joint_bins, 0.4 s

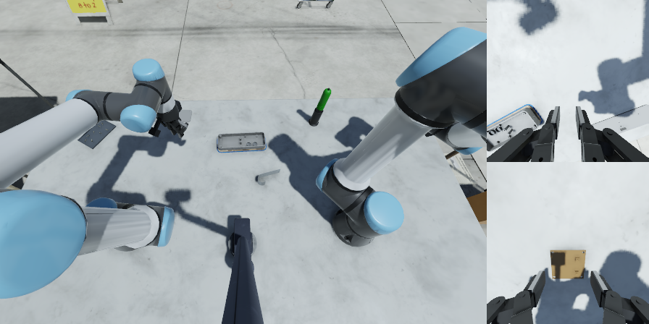R joints -51 8 129 137 90 75, 428 -666 55, -1 0 -100, -81 59 1, 66. L joints 7 -13 130 117 90 -20, 398 247 161, 0 0 -100, 46 89 0, 24. Camera -96 -1 845, 46 -1 -89, -2 -100 0

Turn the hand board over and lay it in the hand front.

127 132 131 137 127 129 199 128 128 128 128 128 128 72
